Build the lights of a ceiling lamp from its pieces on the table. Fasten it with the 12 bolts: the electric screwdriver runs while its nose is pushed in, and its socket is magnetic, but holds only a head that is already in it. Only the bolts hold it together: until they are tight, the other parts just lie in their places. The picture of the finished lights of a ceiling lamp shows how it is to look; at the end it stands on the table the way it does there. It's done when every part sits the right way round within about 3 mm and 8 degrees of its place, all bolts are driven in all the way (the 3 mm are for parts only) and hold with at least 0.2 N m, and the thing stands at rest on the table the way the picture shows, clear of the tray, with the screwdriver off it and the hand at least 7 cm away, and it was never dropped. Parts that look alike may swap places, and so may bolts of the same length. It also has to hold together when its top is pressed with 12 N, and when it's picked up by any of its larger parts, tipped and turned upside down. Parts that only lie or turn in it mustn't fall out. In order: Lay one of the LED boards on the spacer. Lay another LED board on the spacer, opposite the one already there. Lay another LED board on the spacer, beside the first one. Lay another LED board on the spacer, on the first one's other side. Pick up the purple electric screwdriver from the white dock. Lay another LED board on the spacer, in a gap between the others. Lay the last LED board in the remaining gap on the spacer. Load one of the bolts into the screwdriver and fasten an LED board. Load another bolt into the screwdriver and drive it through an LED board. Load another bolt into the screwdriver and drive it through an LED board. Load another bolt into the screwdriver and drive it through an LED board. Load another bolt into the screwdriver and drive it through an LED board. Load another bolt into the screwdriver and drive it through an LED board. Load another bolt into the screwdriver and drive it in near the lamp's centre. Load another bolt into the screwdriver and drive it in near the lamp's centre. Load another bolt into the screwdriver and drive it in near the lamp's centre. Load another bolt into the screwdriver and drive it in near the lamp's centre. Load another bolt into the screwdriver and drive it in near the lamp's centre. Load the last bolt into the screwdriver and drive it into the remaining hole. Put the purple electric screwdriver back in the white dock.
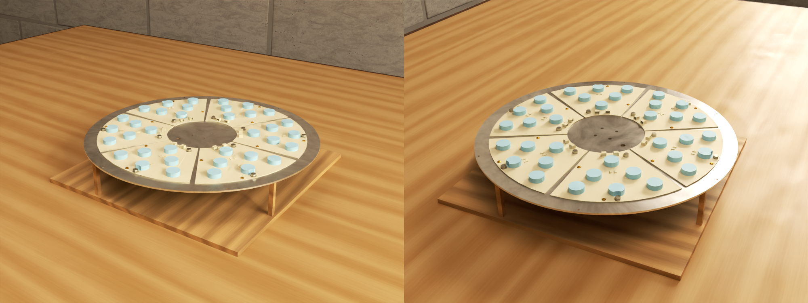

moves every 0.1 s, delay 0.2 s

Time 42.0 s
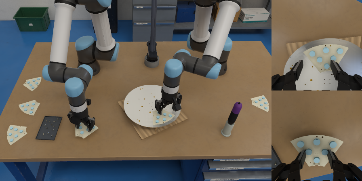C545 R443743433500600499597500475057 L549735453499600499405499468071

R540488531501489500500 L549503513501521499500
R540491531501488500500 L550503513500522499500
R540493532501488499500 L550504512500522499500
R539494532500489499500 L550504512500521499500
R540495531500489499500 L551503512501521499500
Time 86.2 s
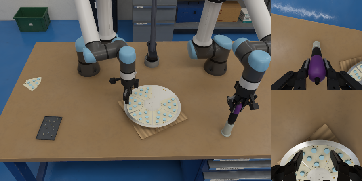C545 R490734475501600499527501596071 L620709433500600501402500480035

R451500516501528501500
R451500516501528501500
R451501517501528501500
R452501516500528502500
R451501516500529502500
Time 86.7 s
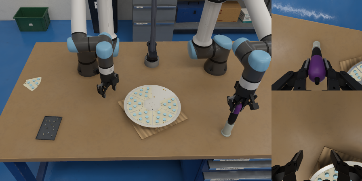C545 R463734484501600499572500569071 L620709432500600501402500480035

R451501516501529501500
R451502516501528501500
R450501516501528501500
R449501516501528501500
R449502516501528501500
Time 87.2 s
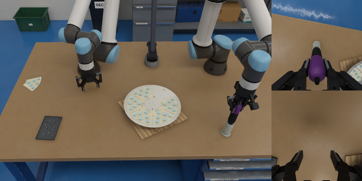C545 R436735493501600499598499522071 L620709432500600501402500480035

R451503516501528502500
R452503516501528502500
R451503516501529501500
R451504516501528501500
R452504516501528501500
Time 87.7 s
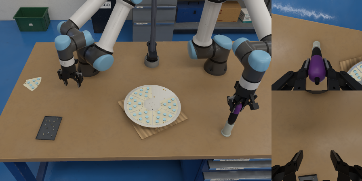C545 R409736501500600499595499468071 L620709432500600501402500480035

R452504516501528501500
R452504516501528501500
R451505516501528501500
R450505516500528501500
R451505515500527502500
